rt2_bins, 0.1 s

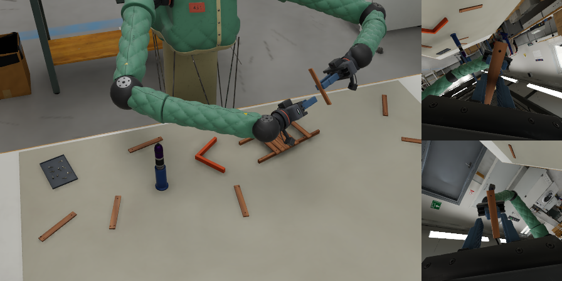R 814 164 308, -42 91 -1, -64 -30 -71, 36. L 762 236 325, 41 -90 -15, 74 23 63, 20. Base. Camera 1989 -549 1357, -70 22 -68, 29 96 1

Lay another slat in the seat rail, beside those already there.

0 128 128 128 128 128 128 171 130 119 130 124 121 127 221 128 128 128
